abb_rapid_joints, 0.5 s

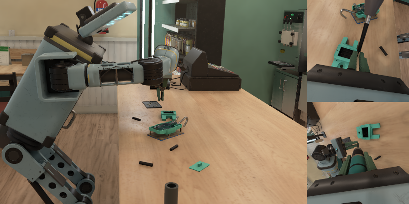R joints 124 3 -84 78 -77 58 -108, 515 178 222, 0 64 -77, 1 -77 -64, 37. L joints 76 60 -42 93 111 -80 113, 513 293 101, 1 -70 -72, -100 -1 0, 8. Torso joints 356. Base. Camera 293 -1575 578, 9 96 -26, 100 -9 2
T_ROB_R: MoveAbsJ [123.7,3.4,-84.4,78.2,-77.1,58.0,-107.9], vmax, fine, tool0;
T_ROB_R: g_MoveTo 36.9;
T_ROB_L: MoveAbsJ [76.2,60.2,-41.9,93.5,110.5,-80.3,112.7], vmax, fine, tool0;
T_ROB_L: g_MoveTo 8.2;
Set_torso [356.2];
Set_base [0.0,0.0,0.0];

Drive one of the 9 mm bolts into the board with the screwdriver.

T_ROB_R: MoveAbsJ [124.8,5.4,-83.9,80.3,-76.4,59.7,-107.3], vmax, fine, tool0;
T_ROB_R: g_MoveTo 0.0;
T_ROB_L: MoveAbsJ [77.4,61.6,-40.6,91.9,110.8,-84.1,105.4], vmax, fine, tool0;
T_ROB_L: g_MoveTo 9.1;
Set_base [0.0,-0.1,0.0];
